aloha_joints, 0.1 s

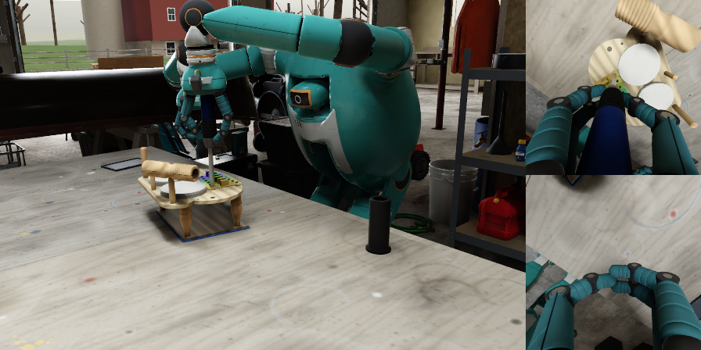R joints 84 54 -48 114 -97 105 -61, 451 -140 132, 0 0 -100, 70 -71 0, 0, tips 0 -5 128, 12 3 129, -12 4 130. L joints 107 50 -63 72 -89 103 -1, 594 170 205, -4 0 -100, 70 -72 -3, 17, tips 0 18 145, 12 -18 146, -12 -14 147. Torso joints 415. Base. Camera 1105 1008 383, -59 -76 -26, -79 62 -3
[1.861, 0.879, -1.100, 1.249, -1.545, 1.789, -0.009, 0.13, 0.000, 0.018, 0.145, 0.012, -0.018, 0.146, -0.012, -0.014, 0.147, 1.466, 0.950, -0.830, 1.984, -1.686, 1.833, -1.068, 0.00, 0.000, -0.005, 0.128, 0.012, 0.003, 0.129, -0.012, 0.004, 0.130, 0.415, 0.000, 0.000, 0.000]

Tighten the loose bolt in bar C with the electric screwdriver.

[1.875, 0.884, -1.095, 1.250, -1.536, 1.807, -0.006, 0.02, 0.000, -0.008, 0.131, 0.012, 0.010, 0.132, -0.012, 0.000, 0.142, 1.466, 0.951, -0.830, 1.986, -1.686, 1.833, -1.067, 0.00, 0.000, -0.005, 0.128, 0.012, 0.003, 0.129, -0.012, 0.003, 0.129, 0.416, 0.000, 0.000, 0.000]
